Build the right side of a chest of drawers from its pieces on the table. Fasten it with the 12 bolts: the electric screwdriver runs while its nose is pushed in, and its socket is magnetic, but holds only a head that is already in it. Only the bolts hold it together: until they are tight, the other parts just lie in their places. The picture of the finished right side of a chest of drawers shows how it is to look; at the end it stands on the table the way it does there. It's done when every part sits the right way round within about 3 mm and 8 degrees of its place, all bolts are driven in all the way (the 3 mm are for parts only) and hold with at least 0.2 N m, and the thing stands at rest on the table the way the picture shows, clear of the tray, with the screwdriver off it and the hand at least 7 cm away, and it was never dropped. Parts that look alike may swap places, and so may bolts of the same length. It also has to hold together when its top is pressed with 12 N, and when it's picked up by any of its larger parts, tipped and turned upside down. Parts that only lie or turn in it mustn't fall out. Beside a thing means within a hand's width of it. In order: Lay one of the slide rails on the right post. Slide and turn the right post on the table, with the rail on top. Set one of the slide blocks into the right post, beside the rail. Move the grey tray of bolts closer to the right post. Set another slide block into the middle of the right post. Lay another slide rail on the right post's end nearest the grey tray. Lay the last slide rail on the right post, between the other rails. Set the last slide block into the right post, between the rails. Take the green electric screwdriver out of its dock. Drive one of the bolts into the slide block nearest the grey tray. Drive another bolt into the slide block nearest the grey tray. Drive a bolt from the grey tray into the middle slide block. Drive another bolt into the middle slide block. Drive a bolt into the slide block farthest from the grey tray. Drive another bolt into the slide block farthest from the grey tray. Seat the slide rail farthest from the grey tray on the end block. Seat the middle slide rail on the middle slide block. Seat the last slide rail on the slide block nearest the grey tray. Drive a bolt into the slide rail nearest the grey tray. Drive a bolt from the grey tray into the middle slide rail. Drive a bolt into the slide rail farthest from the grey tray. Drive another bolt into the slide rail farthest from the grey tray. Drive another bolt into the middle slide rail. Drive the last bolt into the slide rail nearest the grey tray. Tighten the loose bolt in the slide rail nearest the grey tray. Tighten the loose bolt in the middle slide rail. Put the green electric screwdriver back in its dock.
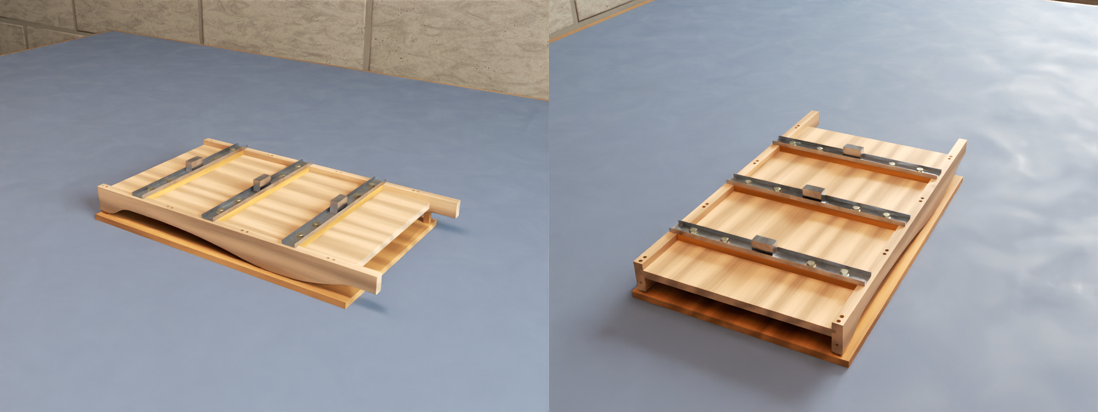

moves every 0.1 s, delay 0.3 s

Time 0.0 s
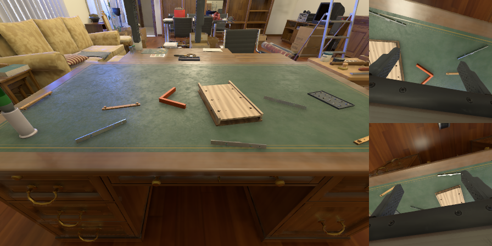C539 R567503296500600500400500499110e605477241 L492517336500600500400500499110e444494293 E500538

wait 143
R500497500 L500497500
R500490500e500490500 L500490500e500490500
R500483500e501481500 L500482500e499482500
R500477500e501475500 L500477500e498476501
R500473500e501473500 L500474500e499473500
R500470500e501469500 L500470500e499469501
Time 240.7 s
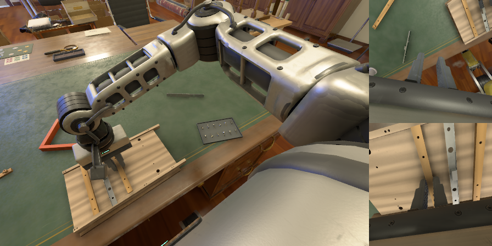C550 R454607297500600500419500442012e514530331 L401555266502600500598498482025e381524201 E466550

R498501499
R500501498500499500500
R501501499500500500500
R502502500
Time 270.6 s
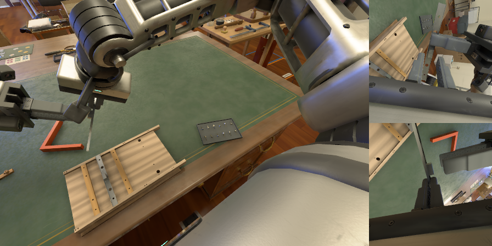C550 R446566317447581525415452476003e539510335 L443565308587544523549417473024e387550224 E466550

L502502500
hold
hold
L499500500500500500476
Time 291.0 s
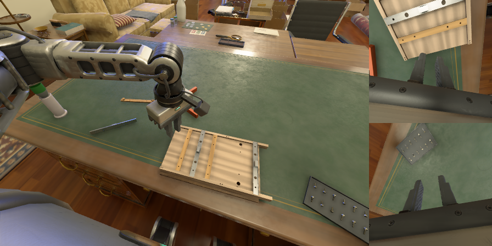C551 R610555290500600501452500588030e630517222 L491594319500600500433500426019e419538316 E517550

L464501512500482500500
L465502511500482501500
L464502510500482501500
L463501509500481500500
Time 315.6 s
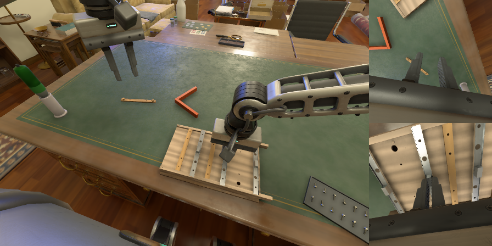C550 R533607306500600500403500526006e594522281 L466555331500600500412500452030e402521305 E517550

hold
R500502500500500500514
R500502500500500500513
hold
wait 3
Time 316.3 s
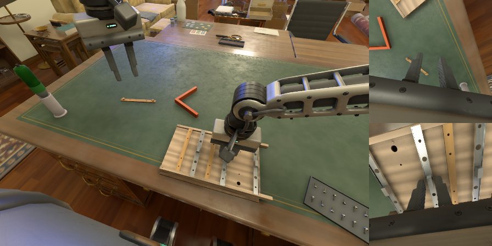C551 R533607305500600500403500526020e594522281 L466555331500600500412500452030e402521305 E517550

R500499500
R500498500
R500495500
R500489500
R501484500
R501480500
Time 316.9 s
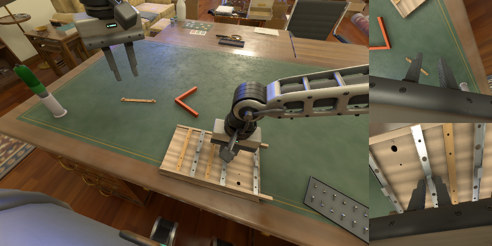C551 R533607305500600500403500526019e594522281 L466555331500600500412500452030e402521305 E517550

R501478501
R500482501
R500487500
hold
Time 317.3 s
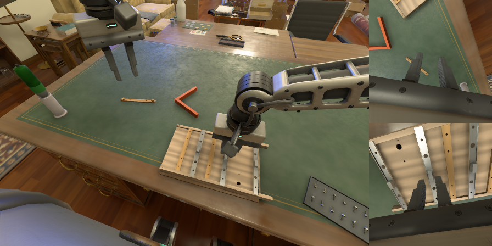C551 R533600306500600500403500526019e595518280 L466555331500600500412500452030e402521305 E517550

R500498500
hold
hold
hold
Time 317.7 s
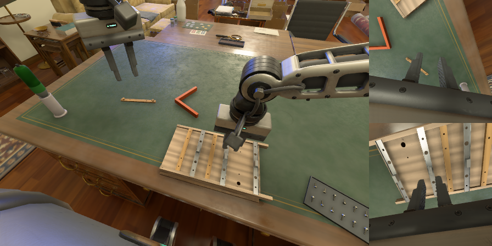C551 R533594306500600500403500526019e596515278 L466555331500600500412500452030e402521305 E517550

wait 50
R502496499500501500500 L499503503500498500500
R506491498500503500500 L496506508500496500500
R514485496500507500500e512488488 L493511513499492500500
R523480494500510500500 L491516517500489500500
R533476493500513500500 L489520523500486501500
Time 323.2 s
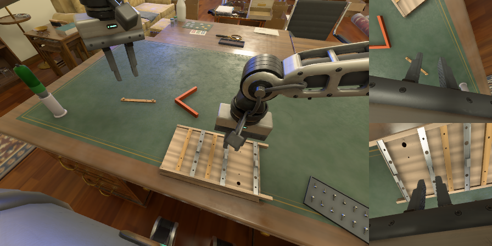C551 R534593305500600500404500527019e596515278 L466556332500600500413500451030e402521305 E517550

R540473493500516500500 L487523527500484501500
R542472492500518500500 L485525528500483500500
R542472491499518500500 L483525527500483500500
R544472493499518499500e522491463 L485523527501483500500
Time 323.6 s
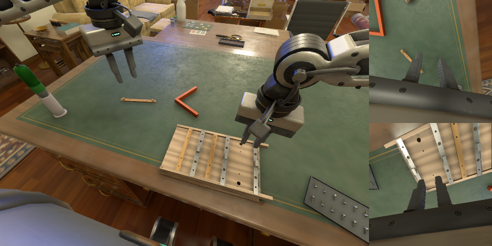C551 R546584303500600501410500543019e604510270 L461563341499600499423499436030e401524305 E517550

R545471495499518499500 L488523527501483500500
R545471494500519500500 L489523527500483500500
R545472492500518500500 L489523528500483501500
R540475492500516499500 L489523528501483501500
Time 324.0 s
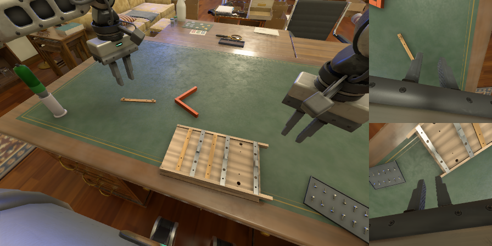C551 R565571300500600500425500566019e616506254 L455574353500600499442499418030e401527305 E517550

R533478493499514499500e507498477 L489524529501483500500
R523483495499510500500 L489524529500483500500
R516489498500507500500 L489524528500484500500
R509496500 L491526523501486500500
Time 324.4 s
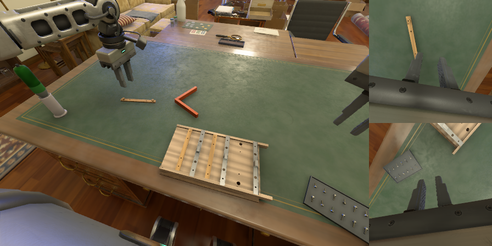C551 R583560297500600501444499583019e623506239 L449584365499600499465498406030e405531308 E517550

R503499500500501499500 L493527517501489500500
L495525511501493501500
R499500500 L497521506500496501500
L499516503500498500500
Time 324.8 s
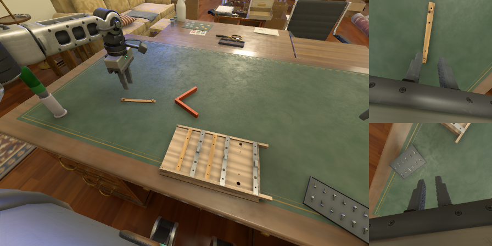C551 R589556296500600500452500588019e625506234 L445596376500600498488498401030e412535312 E517550

L500511502
L500505501
hold
hold
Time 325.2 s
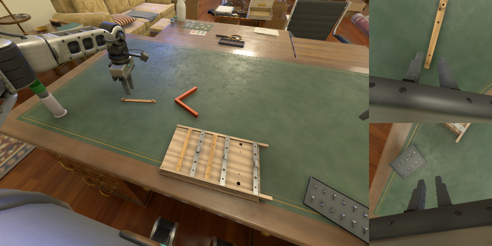C551 R589556296501600500452500588019e625506234 L444604378499600498494498400030e415539314 E517550

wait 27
L499503499
L498507498501500500500
L498513498
L498518498501500499500
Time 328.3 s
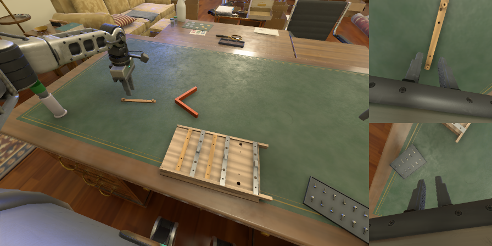C551 R589556296501600500452500588019e625506234 L444605379499600498493498400030e415539314 E517550

L499519498501501499500
L498516499
L499511500501500500500
L499508500
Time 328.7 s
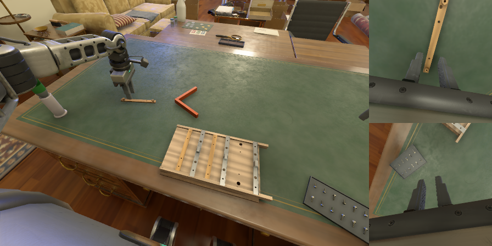C551 R589556296501600500452500588019e625506234 L443610378500600500493500400030e414541313 E517550

L499506500
L499504500
hold
hold
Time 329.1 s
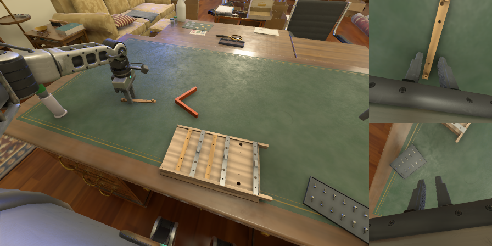C551 R589556296501600500452500588019e625506234 L442616378500600501493501400030e414544313 E517550

L500499500500500500470
hold
hold
hold
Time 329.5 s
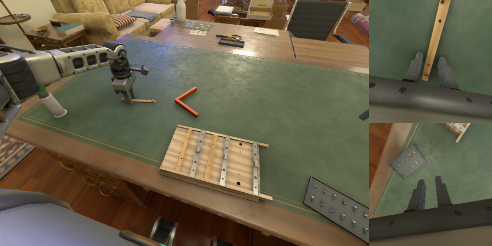C551 R589556296501600500452500588019e625506234 L442617377500600501493501400030e414544313 E517550

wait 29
R500500500500500500509
R499500501499501501500 L500495500
R498500502499503503500 L500489501
R497501502498505505500 L500480501
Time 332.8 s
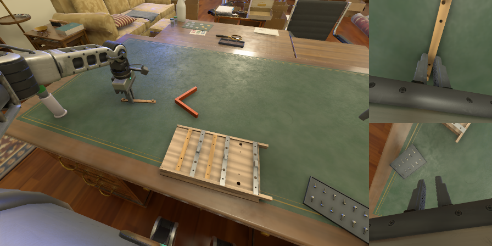C551 R589556296501600500452500588019e625506234 L442616378500600501493501400012e414544313 E517550

R497501502497507506500 L501473500
R496501503496509508500 L505468497499500498500
R494501504496510510500 L509467494497499496500
R494501504495511510500 L516472489495498493500
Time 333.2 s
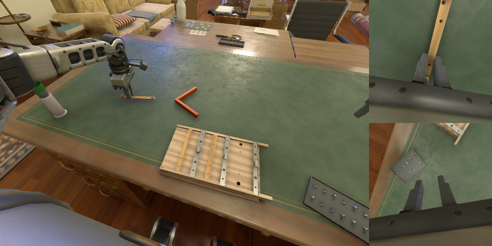C551 R588556297495600498457500590028e625507235 L442610378500600501493501400012e413542312 E517550

R494500504495511510500 L522480484494498490500e496492499
R494500505495511510500 L528488480492498488500
R494501504495511510500 L533491478491497485500
R494501505495510511500 L536494477490497484500
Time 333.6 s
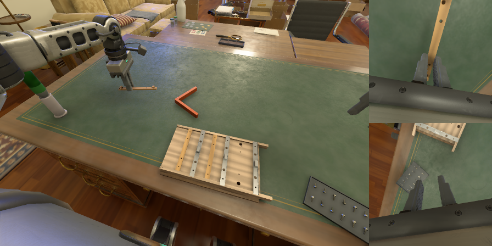C551 R585556298481598493471502596028e625508236 L448597374508600496495497400012e411537312 E517550

R494500505496511511500 L535494477490497484500
R494500505496511510500 L535494479491497484500
R494500504495511510500 L535494481491497484500
R494500505495511510500 L534494481490497484500
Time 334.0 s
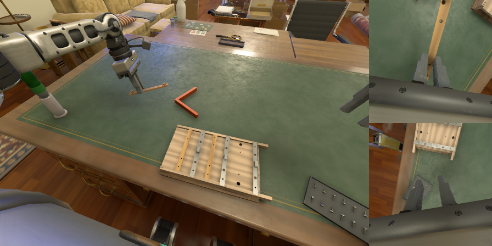C551 R583557300464593490487506599028e625510238 L462594365530594484497485401012e410538311 E517550

R495499506495511510500 L534493479490497484500
R495499505495510510500e500503499 L534492477491497484500
R495499505496511510500 L534491477491497484500e497509496
R494499506496511510500 L534491478490497484500
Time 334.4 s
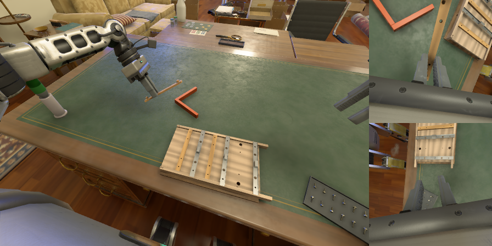C551 R580557302449585490502512599028e626513238 L477591356552581474496472404012e409542310 E517550

R494499506495511511500 L535490478491497484500
R495500506495511510500 L536491478491497484500
R495499506495511510500 L536490478491497484500
R496499506495511510500 L535490478490497484500
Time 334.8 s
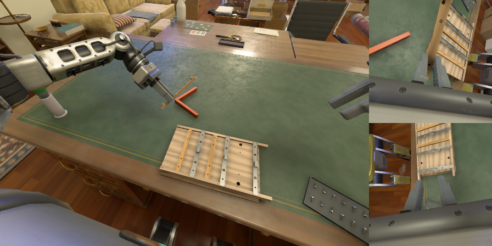C550 R577556305435576494516521597028e626514237 L492587347571562467492460409012e409546309 E517550

R497499505496511510500 L534491479490497484500
R496499505496511510500 L533492479491497484500
R495499506495511511500 L534491479491497484500
R496499507495511511500 L534491479491497484500e511521497
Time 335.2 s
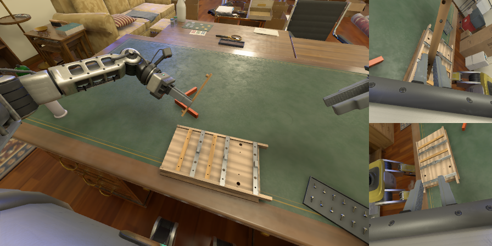C551 R575556307424565501527531591028e627517236 L508583337584539463485450414012e410553307 E517550

R496500506495510510500 L534490480491497484500
R496500506495510510500 L534489481490497485500
R496499506496511510500 L534489481490497484500
R496499506496511510500 L532490482491496484500
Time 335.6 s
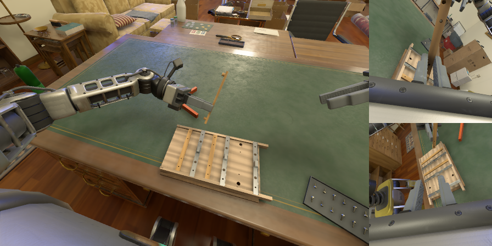C551 R574555310415552510536543583028e628520234 L523579328592512464476444421012e414562305 E517550

R495499506496510509500 L530490483491496485500
R492501507496508507500 L527491484492497486500
R487503507497506506500 L524493485493498488500
R482505507499504504500 L517496489494498491500
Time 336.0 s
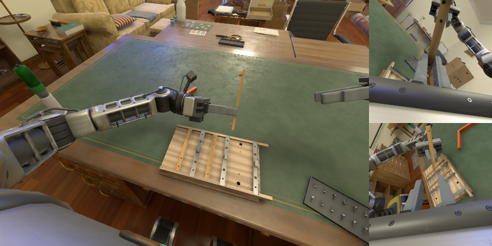C551 R571555313411540520541555573028e629523231 L538574320594485468466440428012e423574302 E517550

R479508507 L511497492496499494500
R479508507e497498512
R481508506 L501499499
R485505504
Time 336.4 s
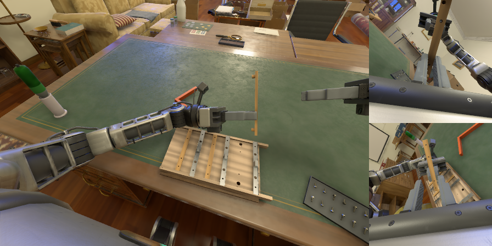C551 R565556316410534526542560568028e629525231 L547571315591467474458439432012e432585296 E517550

R490504502
hold
R499501501 L500501500
hold
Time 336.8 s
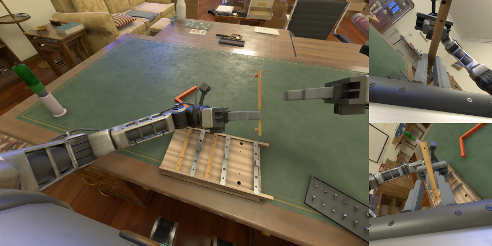C551 R558558318410534526542560568028e628524236 L548570314590466474458439433012e434586296 E517550

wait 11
R499500500
R497501500
R493502501499500501500
R488504504
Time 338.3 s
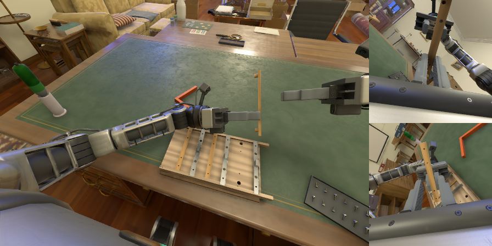C551 R557559318410534526543560568028e628524237 L548570314590466474458439433012e434586296 E517550

R483505507
R483505507
R485504505
R489503503500501500500
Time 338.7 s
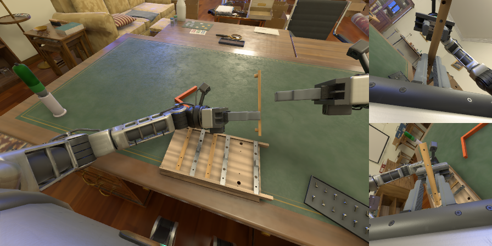C551 R553560319410534526542561567028e628524238 L548570314590466474458439433012e434586296 E517550

R492503502
R495503502
R497502501
hold
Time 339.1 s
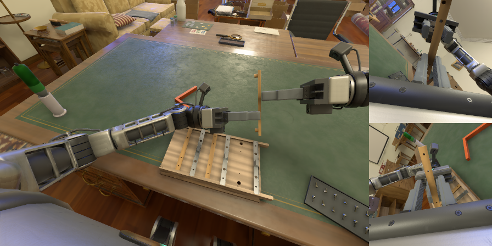C551 R547562321410534526542561567028e626525243 L548570314590466474458439433012e434586296 E517550

hold
R500500500500500500471
hold
hold
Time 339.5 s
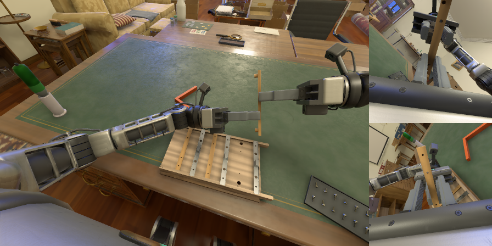C551 R546562322410534526542561567028e626525244 L548570314590466474458439433012e434586296 E517550

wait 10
L500500500500500500518
hold
hold
hold
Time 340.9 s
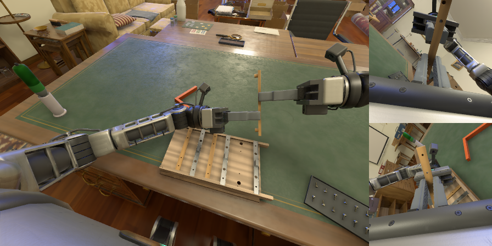C551 R546562322410534526542561567012e626525244 L548570314590466474458439433012e434586296 E517550

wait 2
L498501501
L493502502
L486504505
L479506507e485494497
R501500500499500500500 L474507508501500502500
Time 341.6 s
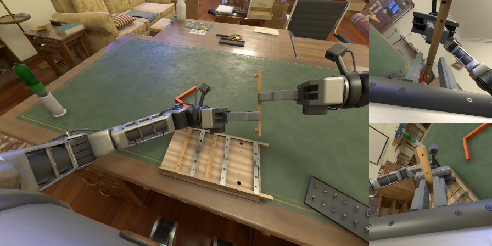C551 R546562322410534526542561567012e626525244 L547570314590466474457439433030e434586295 E517550

R504500499499501499500 L472508507502500505500
R505502497498502497500 L473506507502500509500
R505503495496504495500 L475501506503499513500
R503506495493506492500 L478497505504499516500
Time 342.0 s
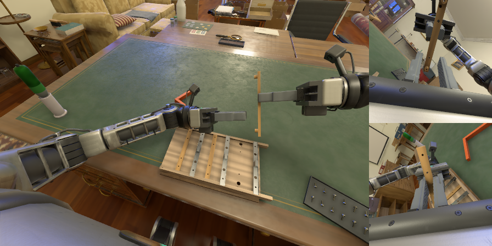C550 R546563322410534526542561567012e626526244 L539573317591467474459439432030e427584294 E517550

R500510495491507490500 L480496505505500517500
R498513495490508489500 L480495506505500518500
R498515495490509488500 L479494505504500519500
R497515495489509488500 L479494504505499519500
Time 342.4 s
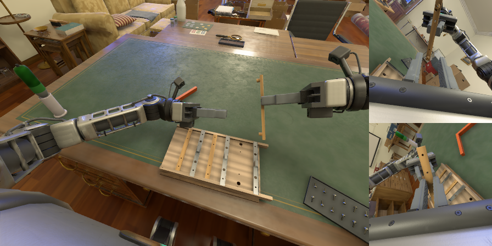C551 R548565320414542529551562560012e626522242 L528574319595486474471436429030e414575296 E517550

R497515495489509488500e487471511 L479495504505499518500
R497514495490510488500e484471512 L478495506505500518500
R497513493490510488500e480468514 L478495506504500518500
R497513493489509488500e476467516 L477494505504500518500
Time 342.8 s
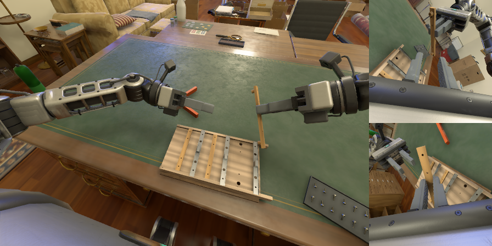C550 R547571318427561532568559543012e623511244 L519572321596514474490435425030e404558300 E517550

R498513493489509488500e472468518 L476494506505500519500
R499513493489510487500e469470518 L476494506505500519500
R499513492489510488500 L476493505505499518500
R499513492489509488500e469480517 L477493504504499518500
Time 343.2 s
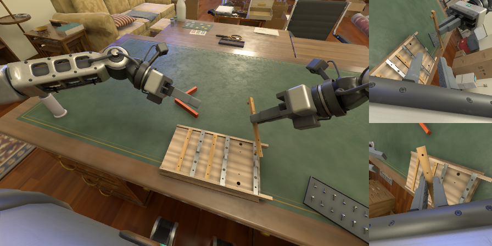C550 R546577315444577530583551524012e615497250 L509570324588541477507440421030e398544300 E517550

R499513493490509488500e471486517 L477494504504500519500
R499512493490510488500e471489517 L477494504505500519500
R499512492490510488500e472492517 L476492505505500518500
R498511491490509488500e474497517 L475491505505500518500
